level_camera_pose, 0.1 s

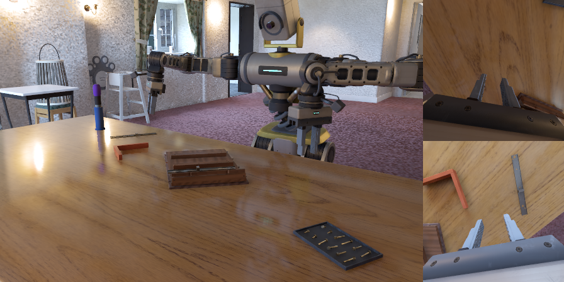R -250 262 1471, -16 99 -6, -33 0 94, 45. L 263 280 948, 0 100 0, -92 0 -38, 32. Base. Camera 1151, 0 26 97, 100 0 0
R437566618484599494467500594045 L566570487500600500408500462032 B500500500

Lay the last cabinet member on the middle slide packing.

R433572627484598494466501594042
